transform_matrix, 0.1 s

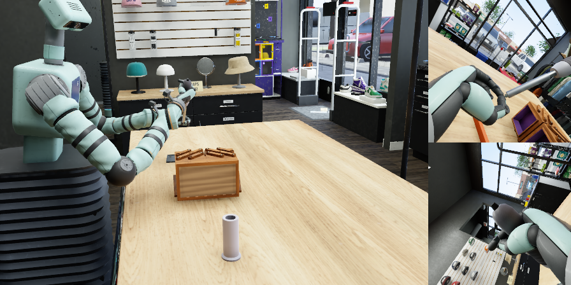R 499 52 352, -14 80 58, 99 17 1, 0, tips 11 47 97, 18 25 96, 5 35 64. L 497 99 176, 18 -98 -7, -98 -18 0, 0, tips 15 -34 90, 16 -44 91, 5 -36 58. Base. Camera 354 -1507 543, 16 95 -27, 99 -17 -3
right matrix: 0.092 0.985 -0.144 0.499 -0.570 0.170 0.804 0.052 0.816 0.008 0.578 0.352; gripper: 0.000; thumb: 0.011 0.047 0.097; index: 0.018 0.025 0.096; middle: 0.005 0.035 0.064
left matrix: 0.011 -0.984 0.176 0.497 -0.068 -0.176 -0.982 0.099 0.998 -0.001 -0.069 0.176; gripper: 0.000; thumb: 0.015 -0.034 0.090; index: 0.016 -0.044 0.091; middle: 0.005 -0.036 0.058
base: 0.000 0.000 0.000

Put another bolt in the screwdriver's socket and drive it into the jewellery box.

right matrix: 0.092 0.985 -0.143 0.500 -0.569 0.170 0.804 0.054 0.817 0.008 0.577 0.353; thumb: 0.017 0.058 0.092; index: 0.019 0.017 0.091; middle: 0.005 0.035 0.061
left matrix: 0.011 -0.984 0.176 0.497 -0.068 -0.176 -0.982 0.099 0.998 -0.002 -0.069 0.176; thumb: 0.014 -0.035 0.089; index: 0.016 -0.043 0.092
